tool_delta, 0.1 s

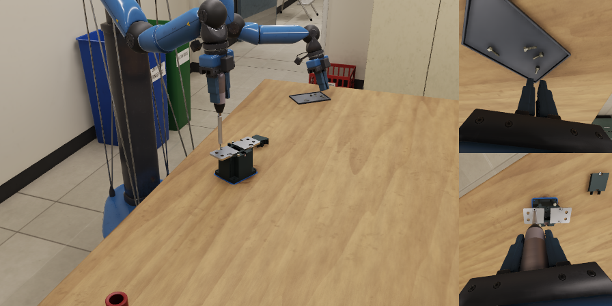R -34 480 1270, 6 100 -5, 61 0 80, 35. L 382 688 1910, 27 92 -27, 71 0 71, 10. Base. Camera 737, -1 46 89, 100 2 0

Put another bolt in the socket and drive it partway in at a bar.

R501501499500500500492 L501500500500500500501 B500500500
